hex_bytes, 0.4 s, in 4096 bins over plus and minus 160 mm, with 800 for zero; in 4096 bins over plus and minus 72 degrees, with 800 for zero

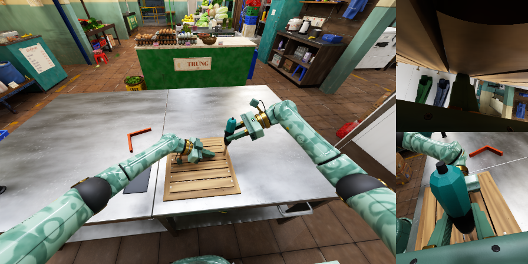R 126 393 376, -87 49 -7, -7 2 100, 32. L 67 523 370, 87 49 8, -9 0 100, 0. Base. Head -6 45. Camera 562, 0 71 71, 100 0 0

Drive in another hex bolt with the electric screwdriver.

7E37FE80F800800800CD1800800800800800800FFF800800800800800
